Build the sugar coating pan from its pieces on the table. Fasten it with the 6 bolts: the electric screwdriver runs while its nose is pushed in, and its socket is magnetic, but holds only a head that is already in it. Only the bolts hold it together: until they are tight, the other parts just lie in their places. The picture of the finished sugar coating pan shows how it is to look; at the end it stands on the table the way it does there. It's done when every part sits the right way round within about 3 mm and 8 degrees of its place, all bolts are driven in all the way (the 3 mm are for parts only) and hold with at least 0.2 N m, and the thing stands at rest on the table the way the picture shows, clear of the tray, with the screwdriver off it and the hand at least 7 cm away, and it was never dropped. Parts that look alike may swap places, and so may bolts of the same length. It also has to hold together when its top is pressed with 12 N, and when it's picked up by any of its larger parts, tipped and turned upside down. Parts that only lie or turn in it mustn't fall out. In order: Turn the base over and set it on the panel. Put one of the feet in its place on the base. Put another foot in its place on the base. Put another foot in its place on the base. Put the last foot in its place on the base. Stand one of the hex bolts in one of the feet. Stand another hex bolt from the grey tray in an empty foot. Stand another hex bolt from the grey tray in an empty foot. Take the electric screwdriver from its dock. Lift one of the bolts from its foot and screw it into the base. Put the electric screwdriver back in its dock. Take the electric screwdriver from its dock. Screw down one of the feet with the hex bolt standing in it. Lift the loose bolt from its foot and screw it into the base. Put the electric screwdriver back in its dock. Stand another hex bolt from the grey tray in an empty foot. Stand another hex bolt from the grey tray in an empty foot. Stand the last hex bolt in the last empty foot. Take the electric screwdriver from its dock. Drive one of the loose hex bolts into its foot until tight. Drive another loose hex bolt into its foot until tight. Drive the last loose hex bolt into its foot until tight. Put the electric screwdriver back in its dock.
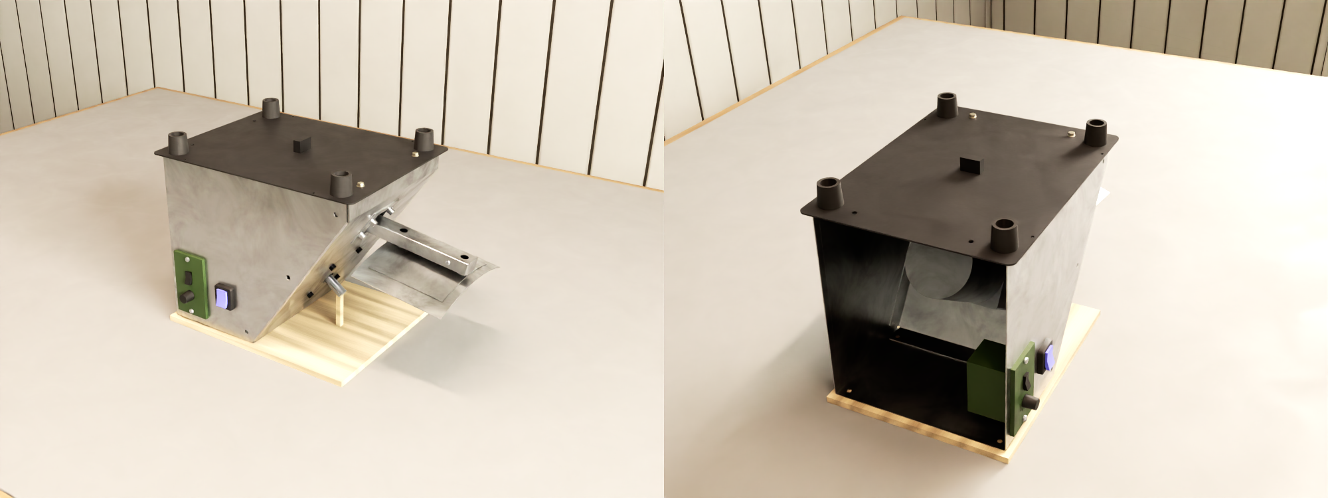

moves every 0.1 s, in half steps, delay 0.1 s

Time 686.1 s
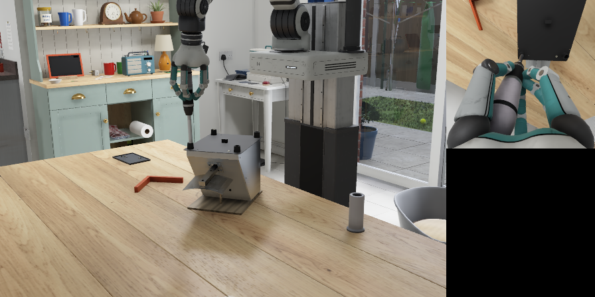C515 R475558626494599511527512405017t500468649i515497645m506505640r495509641l483503645e528440690

hold
Ri486501492m491490491l526481487
hold
Ri487499493m491494493l525480488
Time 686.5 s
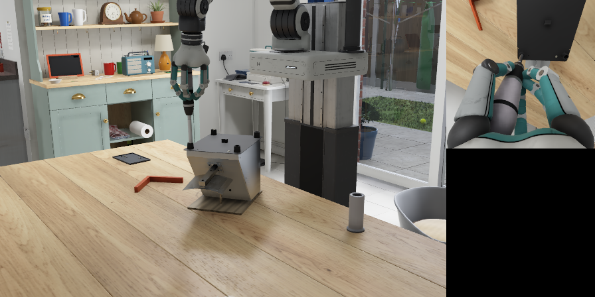C515 R476558626494599511527512405017t500468649i515497646m506505640r495509641l483503645e528439690

hold
hold
Rm490494493
Ri486501492m491490491l526481487
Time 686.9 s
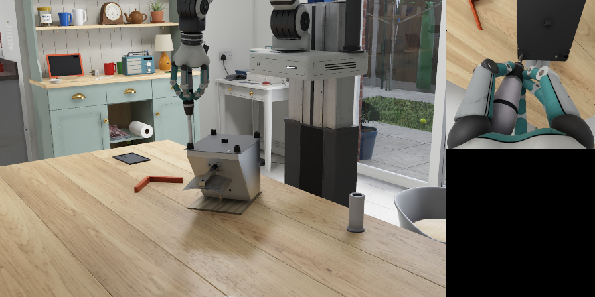C515 R476558626494599511527512405017t500468649i515497645m506505640r495509641l483503645e528439690

hold
Ri487499494m491494494l525480488
R501500503
Ri488499494m490494493
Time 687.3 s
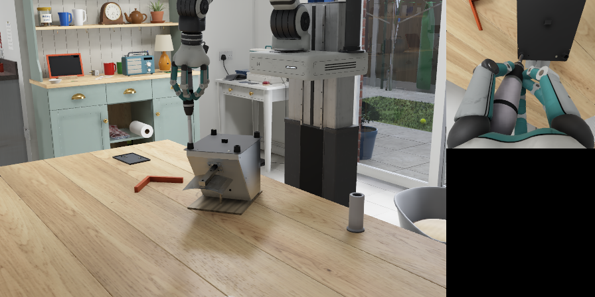C515 R476558626494599511527512405017t500468649i515497645m506505640r495509641l483503645e528439690

Ri486501492m491490491l526481487
hold
Ri487499493m491494493l525480488
R501498503
